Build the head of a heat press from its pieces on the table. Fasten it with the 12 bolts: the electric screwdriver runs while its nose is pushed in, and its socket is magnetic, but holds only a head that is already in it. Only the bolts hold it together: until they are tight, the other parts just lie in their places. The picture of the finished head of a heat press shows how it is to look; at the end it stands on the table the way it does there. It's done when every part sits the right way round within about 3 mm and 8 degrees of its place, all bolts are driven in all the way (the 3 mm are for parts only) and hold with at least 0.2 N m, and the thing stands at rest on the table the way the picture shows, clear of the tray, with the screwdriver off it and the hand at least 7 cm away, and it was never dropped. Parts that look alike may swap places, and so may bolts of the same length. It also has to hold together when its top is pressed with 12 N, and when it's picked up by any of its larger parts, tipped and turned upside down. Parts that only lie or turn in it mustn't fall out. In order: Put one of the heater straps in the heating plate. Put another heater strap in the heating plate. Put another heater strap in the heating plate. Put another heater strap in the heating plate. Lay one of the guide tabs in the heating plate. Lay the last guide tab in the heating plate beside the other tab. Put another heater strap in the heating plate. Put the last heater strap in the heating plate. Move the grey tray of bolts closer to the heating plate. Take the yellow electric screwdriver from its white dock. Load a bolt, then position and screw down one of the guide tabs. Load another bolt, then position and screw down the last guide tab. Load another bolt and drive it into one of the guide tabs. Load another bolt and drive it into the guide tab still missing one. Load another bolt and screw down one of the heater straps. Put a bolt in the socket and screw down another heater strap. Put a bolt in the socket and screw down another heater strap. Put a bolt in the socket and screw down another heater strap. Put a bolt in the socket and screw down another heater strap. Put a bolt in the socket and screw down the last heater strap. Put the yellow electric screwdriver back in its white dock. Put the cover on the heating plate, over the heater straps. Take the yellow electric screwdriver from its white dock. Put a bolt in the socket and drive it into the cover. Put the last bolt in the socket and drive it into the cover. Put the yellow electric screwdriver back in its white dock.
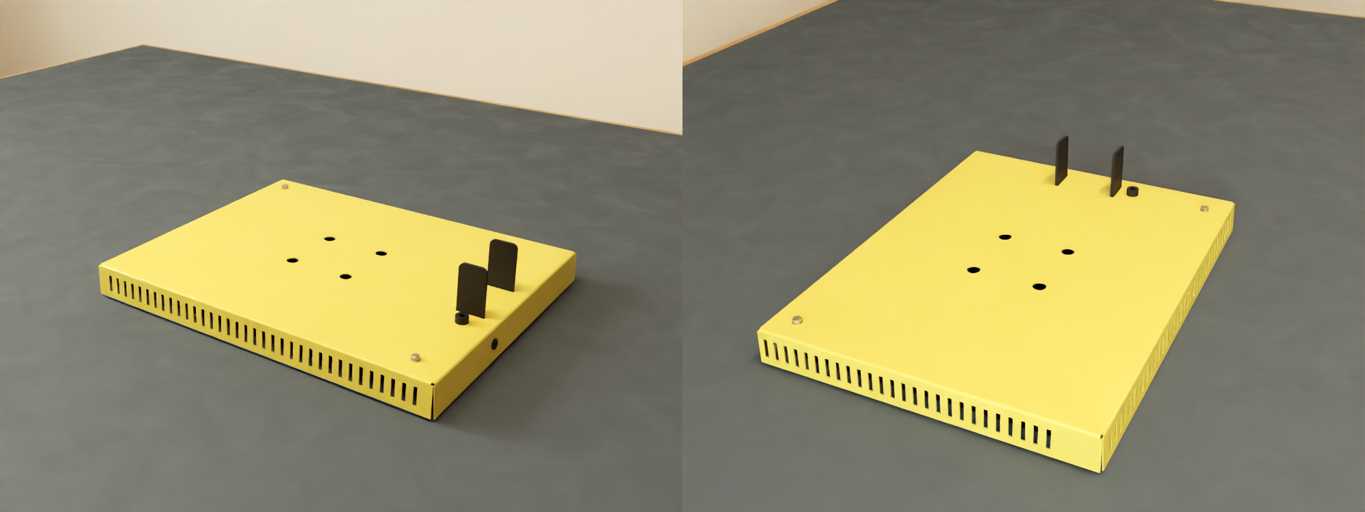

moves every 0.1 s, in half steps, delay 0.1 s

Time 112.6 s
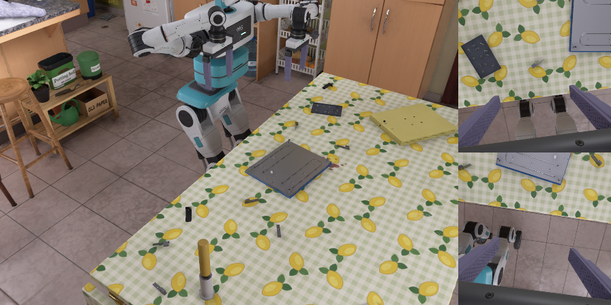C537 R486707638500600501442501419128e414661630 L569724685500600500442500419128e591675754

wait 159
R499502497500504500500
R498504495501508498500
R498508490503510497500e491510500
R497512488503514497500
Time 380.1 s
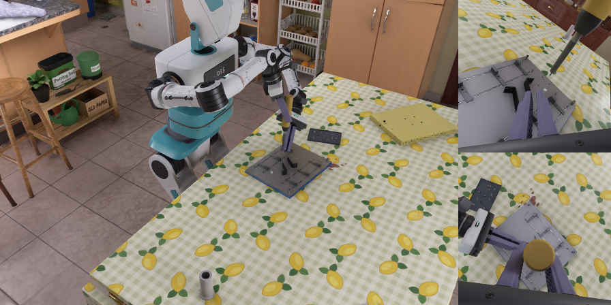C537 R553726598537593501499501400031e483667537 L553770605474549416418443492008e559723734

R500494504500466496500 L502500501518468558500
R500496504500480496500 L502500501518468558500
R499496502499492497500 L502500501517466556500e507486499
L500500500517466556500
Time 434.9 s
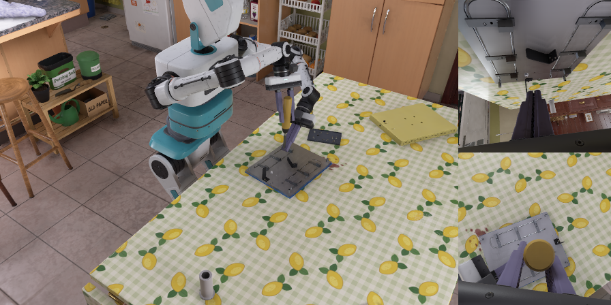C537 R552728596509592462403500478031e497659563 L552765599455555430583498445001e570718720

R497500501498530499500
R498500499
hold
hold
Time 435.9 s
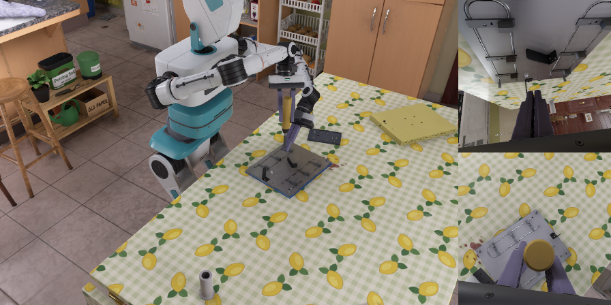C537 R551728596503592460400501495031e499660567 L552765599455555430583498445002e570718720

R504500502499454502500
R504500500500452500500
R503498499500452500500
R502498501499458502500
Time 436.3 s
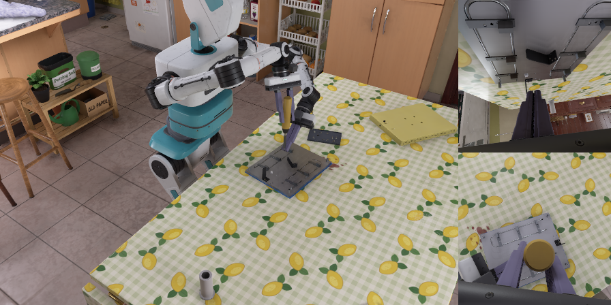C537 R552729596515592463407501464031e496660562 L552765599455555430583498445001e570718720

R502498501499474502500
hold
hold
hold
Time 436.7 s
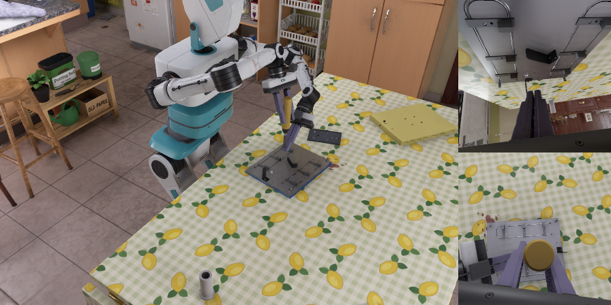C537 R553728596522592467417500445031e494660557 L552765599455555430583498445002e570718720

hold
hold
R500500500498500499500
hold
R500498500
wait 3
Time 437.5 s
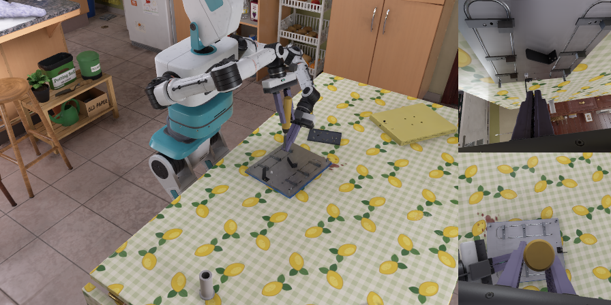C537 R553728596522592467416500445031e494660558 L552765599455555430583498445002e570718720

hold
hold
L500502500500500500514
L500502500500500500508
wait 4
L503506508
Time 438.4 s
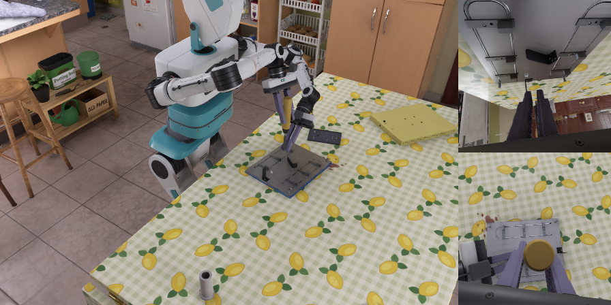C537 R553729596522591466416500445031e495660558 L552765599455555430583498445009e570718720

L509518519499502497500
L513524525496504489500
L513522525489510475500
R494498493502496501500 L509516519484516462500
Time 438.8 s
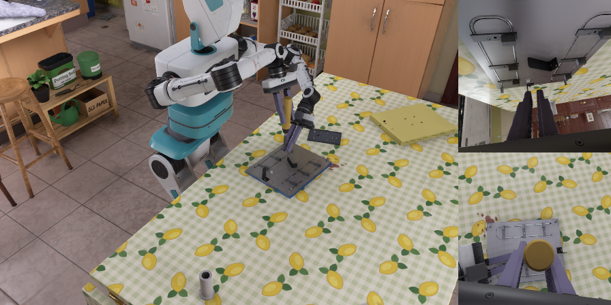C537 R553729596522591466416500445031e495660558 L553769602455555430582495444009e569718722

R487500481501484503500 L503510512480522452500
R478500462503470503500 L500504509479524443505
R466498443505458504500 L500500509478526440500
R457496429505448504500e418512400 L499500508480528441500
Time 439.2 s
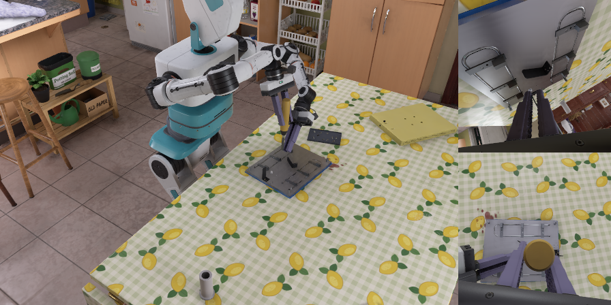C537 R550729592525592470424500435031e490660550 L555771606465559427565459435009e566717728

R455496423503444503500 L499500506485528441500
R456494421501442503500 L499500506487528440500
R454496421499442502500 L500500509487528440500
R452498422498444499500 L500502509489528441500
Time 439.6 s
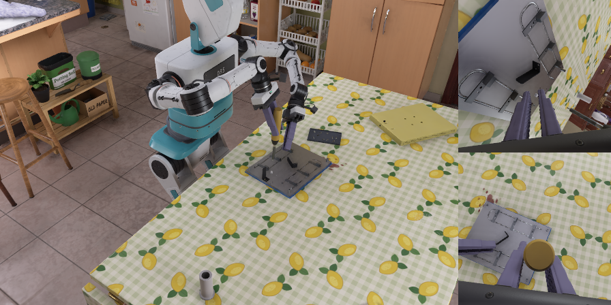C537 R540728576533593486457501410031e469665528 L554771607477563426524429433014e565715731

R453496422500446496500 L500500509491528441500
R461496430498452495500 L500500509494530440503
R473498448498466495500 L498500510496530439500e497490507
R483500470497480497500 L500500511498530440500
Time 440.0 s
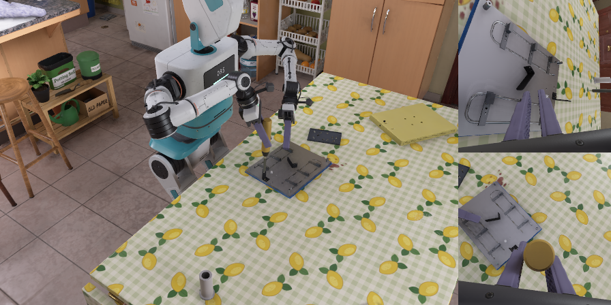C537 R530728559539592500496502400031e443676516 L554771609489565424474425439014e563714734

R492498488498490499500 L501500512501530439497
R499498497 L501502512503530440500
L502500510504530441500
L502500510507530440500
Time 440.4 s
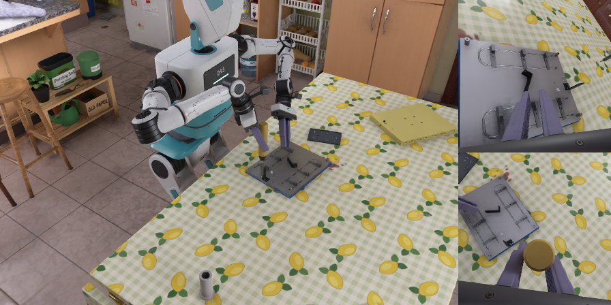C537 R528728556540591503506501400031e436678515 L554771612502566425431447451014e562713736

L500502509509530440500
L503506503508528447500
L505514489508522458500
L507522479507514470505
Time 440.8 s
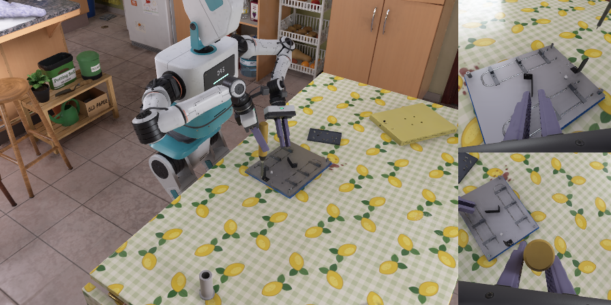C537 R528728556540592503506501400031e437678515 L555772613515566426406486469014e562714735

L510526474505508485500
L508522477
L503510488500500500497
hold
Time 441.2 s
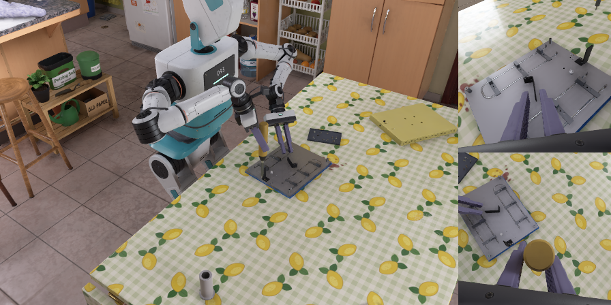C537 R528728556540592503506501400031e437678515 L556777608519566427403501476019e564720729

L499500502
L499500502500500500507
L500500500
hold
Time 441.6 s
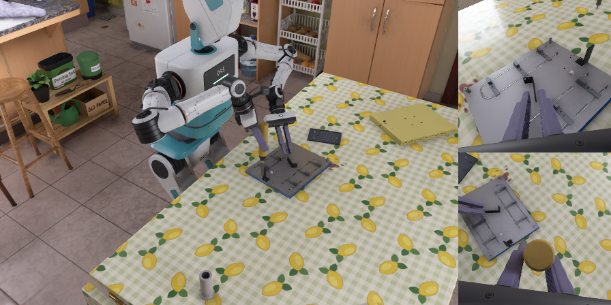C537 R528728556540592503506501400031e437678515 L556777608519566427403501475016e564721728

hold
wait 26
L500504496
L502508490
L505512485
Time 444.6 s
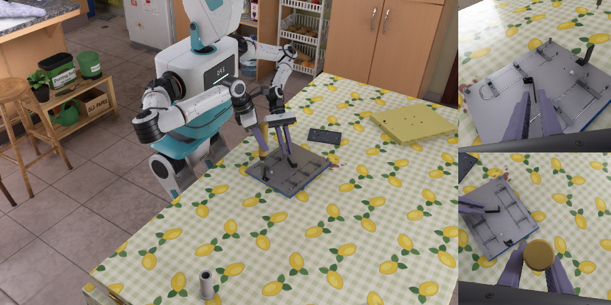C537 R528728556540592503506501400031e437678515 L556777607519566427403501475016e564721728

L503512484e508508482
L501510487
L502506490
hold
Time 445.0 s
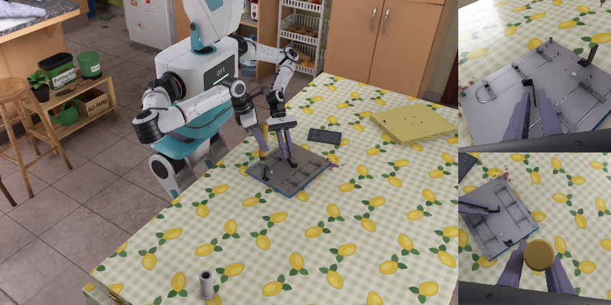C537 R528728556540592503506501400031e437679515 L557780604519566427403501475016e565723725

hold
L502500501500500500484
hold
L500498500
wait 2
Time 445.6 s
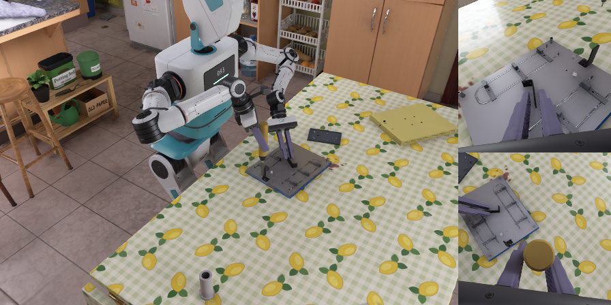C537 R528728556540592503506501400031e437678515 L557780604519566427403501476010e566723724

L500500500
hold
hold
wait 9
L500492500
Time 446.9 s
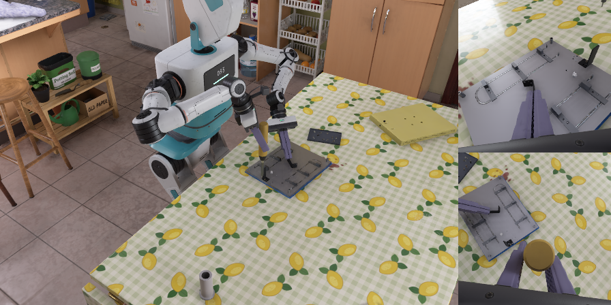C537 R528728556540592503506501400031e437679515 L557780604519566427403501475001e566723724

L500474500
L499458497499496506500
L494448493498490519500
L491452485497484531500
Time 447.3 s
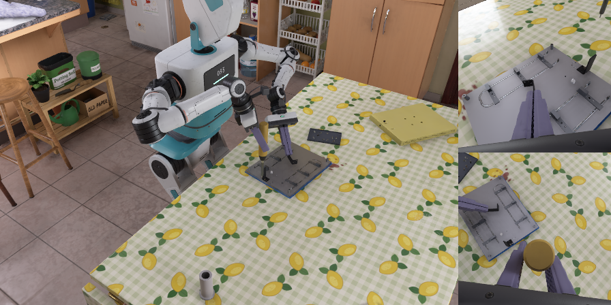C537 R528728556540592503506501400031e437679515 L557773603518567428404497473001e566721724

L487472479498476545500
L487488475499472552500
L486494472500470555500
L485496469503468556500e512506464
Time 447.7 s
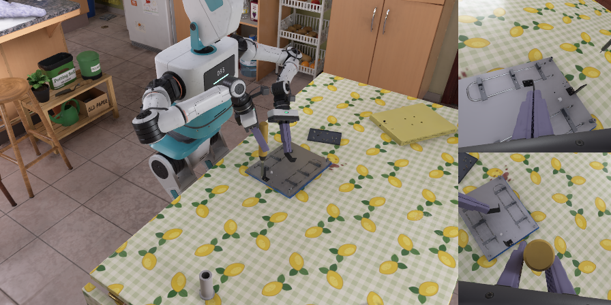C537 R528728556540592503506501400031e437679515 L554768599508570429417465456001e569720720

L485496469505466557500
L485494469506466555500
L484496471509466554500
L485494469510466552500
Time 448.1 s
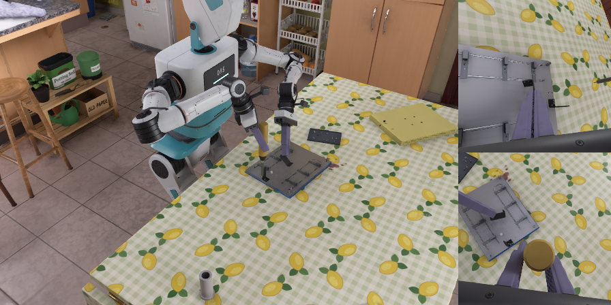C537 R528728556540592503506501400031e437678515 L551767592494574433453439436001e571723711

L485496469512466551500
L485498469515466550500
L483496469517466551500e508508453
Re497496501 L483496470519464550500
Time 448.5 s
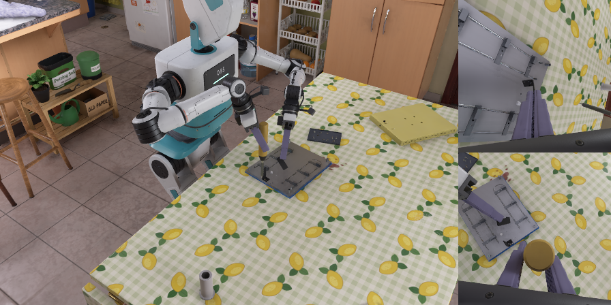C537 R528728556540592503506501400031e437678515 L548766585481576438497437422001e572726701

L484494471520464548500
L484492471521464547500
L486494472525464548500
L486496472525464546500
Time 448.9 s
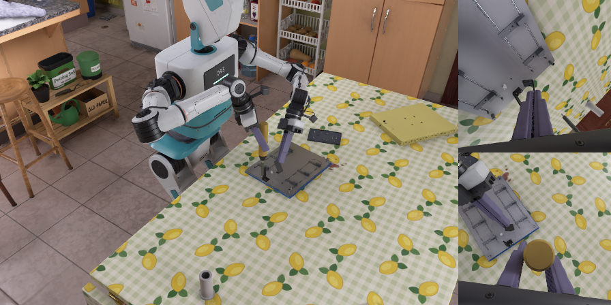C537 R528728556540592503506500400031e436678515 L544765579468577445540458419001e572727691

L486498472527464543500
L486508476527468538500
L490526483521476531500
L496538489515484520500
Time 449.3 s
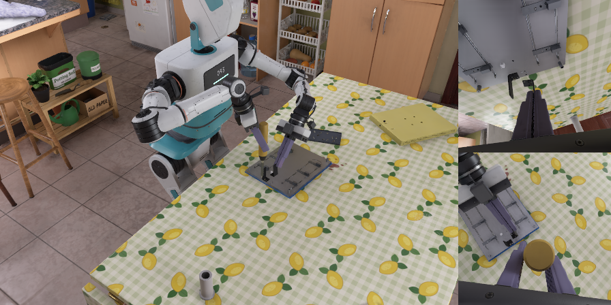C537 R528728556540592503506500400031e436678515 L541766573457576451568491427001e571729681

L500542496508492508500
L498532499
L500516500
L500504500500498500500
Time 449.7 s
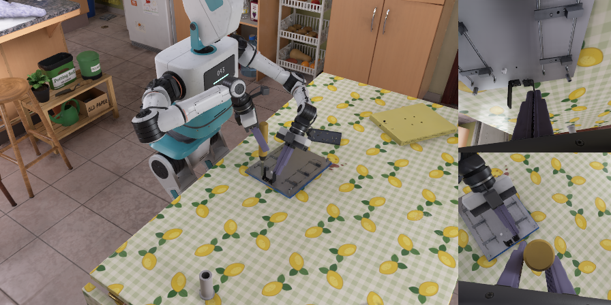C537 R528728556540592503506501400031e436678515 L541774572455576453572499431001e569732678

hold
hold
hold
hold
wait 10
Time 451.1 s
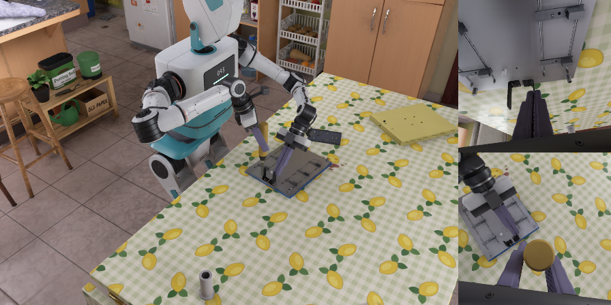C537 R528728556540592503506501400031e436678515 L541774572455576453573500431001e568732679

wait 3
L500500500499502502500
hold
L498504499499502502500
L496506498
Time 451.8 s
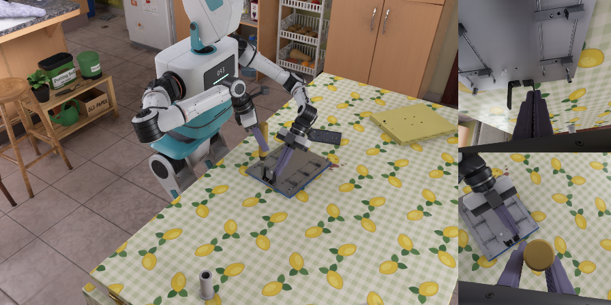C537 R528728556540592503506501400031e436678515 L541774572454575453572500430001e568732678

L498508499
hold
hold
hold
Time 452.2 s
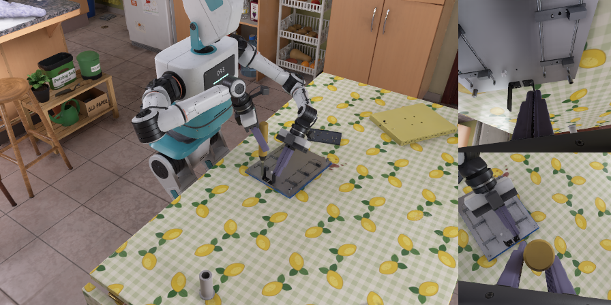C537 R528728556540592503506501400031e436678515 L541775572453575453571500430001e568733678

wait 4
L500504500
R506500511
R513502530
R523504552
R530506570
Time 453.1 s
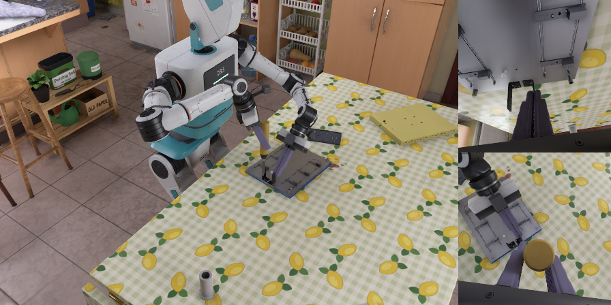C537 R530729560540592503506500400031e439677516 L541775572453575453571500430001e568733678

R532520567
R528540545
R519556522e529516504
R512566503
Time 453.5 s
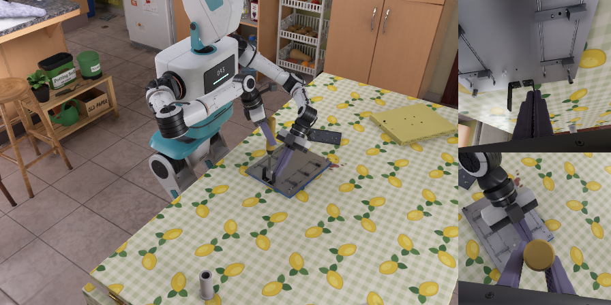C537 R537735572540592503506500400031e454676518 L541775572453575453571500430001e568733678

R506560496 L500502500
R502548495
R502528496
R501510498
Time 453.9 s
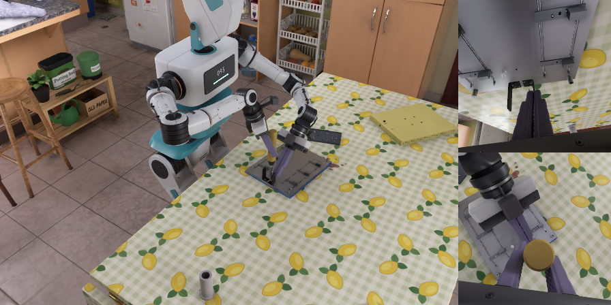C537 R538748572540592503506501400031e456682518 L541775572453575453571500430001e568733678

hold
hold
hold
hold
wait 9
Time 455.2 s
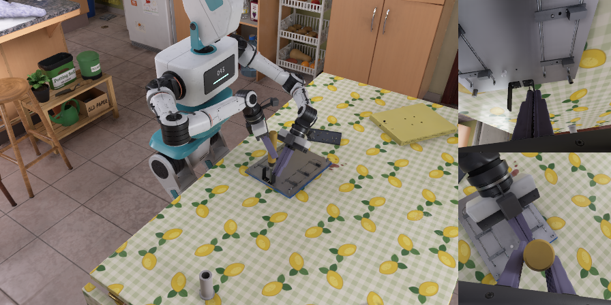C537 R538748571540592503506500400031e456683518 L541775572453575453571500430001e568733678

hold
hold
hold
hold
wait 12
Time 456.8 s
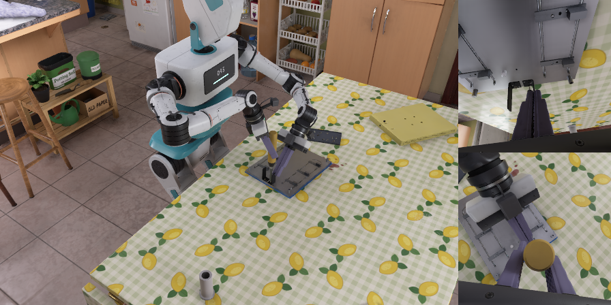C537 R538748571540592503506501400031e456683518 L541775572453575453571500430001e568733678

R498502499
R498506499
R500508500
R500506500
R500504500
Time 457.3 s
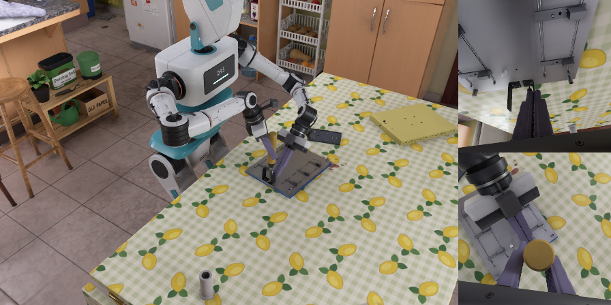C537 R538750571540592503506500400031e456683518 L541775572453575453571500430001e568733678

hold
hold
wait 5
R500500500
R500504500
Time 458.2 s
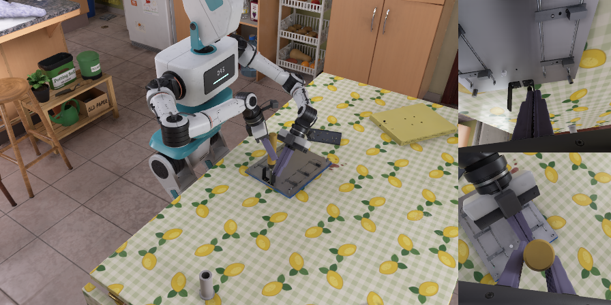C537 R538750571540592503506500400031e456684518 L541775572453575453571500430001e568733678

R500504500
hold
L500502500
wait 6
R500504500
R500506500
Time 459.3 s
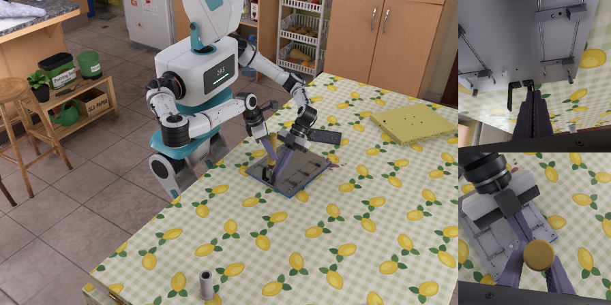C537 R538751571540592503506500400031e456684518 L541775572454575453571500430001e568733678

R500510500
R502512501
R502514501
hold
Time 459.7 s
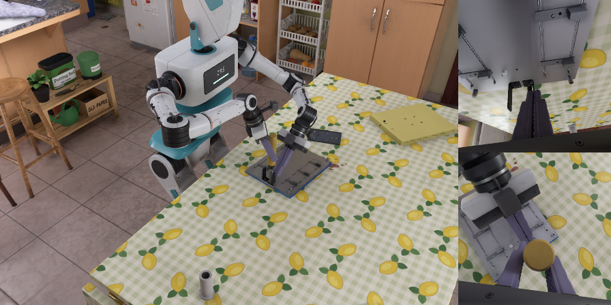C537 R538752571540592503506500400031e456685518 L541775572454575453572500430001e568733678

R500512500
hold
hold
hold
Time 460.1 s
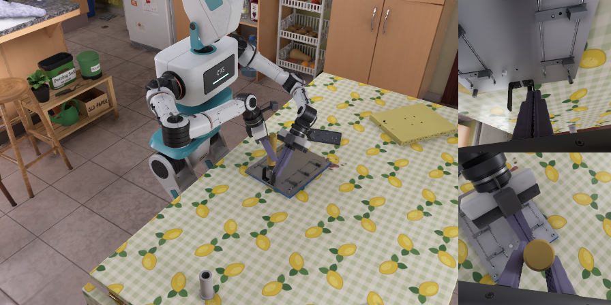C537 R538752571540592502506500400031e456685518 L541775572454575453572500430001e568733678

hold
R500512500
L500502500
R502514501
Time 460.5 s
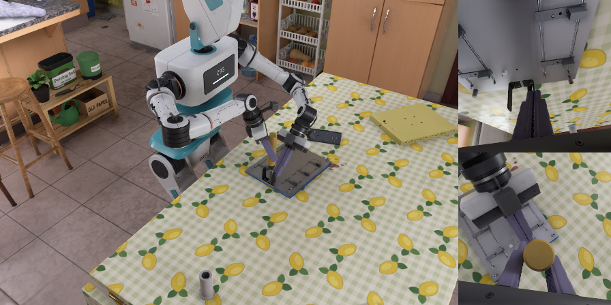C537 R538752571540591502506500400031e456685518 L541775572454575453572500430001e568733678

hold
R501512498
R501512498
L500504500
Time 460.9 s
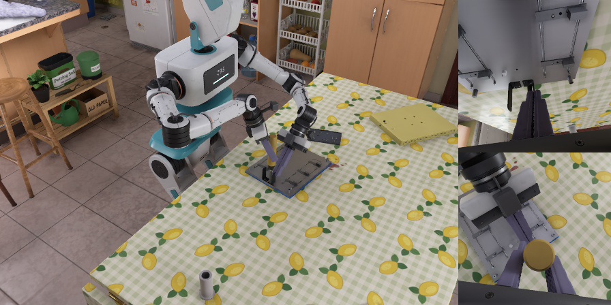C537 R538752571540592503506500400031e456685518 L541775572454575452572500430001e568733679

R501514498
hold
R500514500
hold
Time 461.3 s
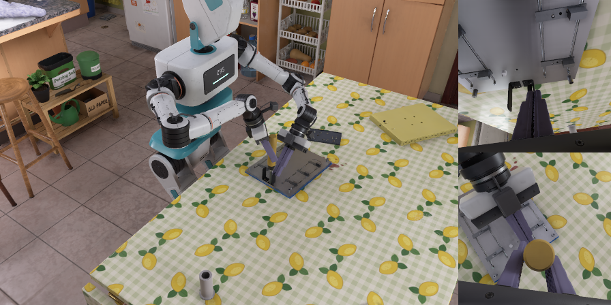C537 R538752571540592503506500400031e456685517 L541775572454575452572500430001e568733679

hold
hold
hold
R501514498
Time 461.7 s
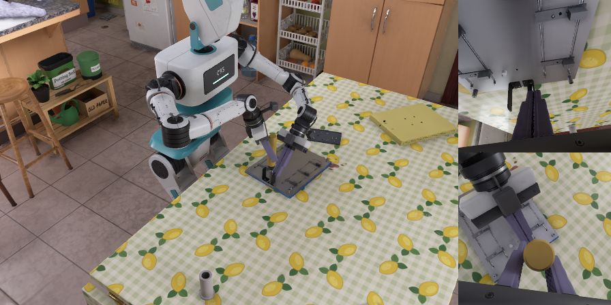C537 R538753571540591503506500400031e456685518 L541775572454575452572500430001e568733679

hold
hold
hold
hold
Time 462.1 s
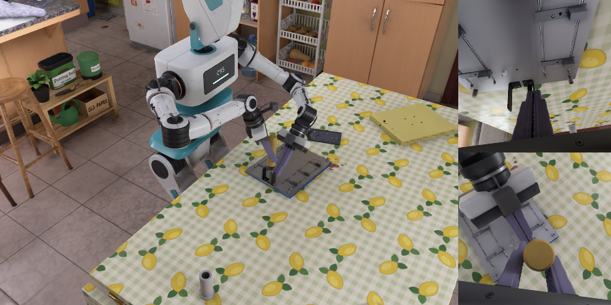C537 R538753571540592503506500400031e456685517 L541775572454575452572500430001e568733679

hold
hold
hold
hold
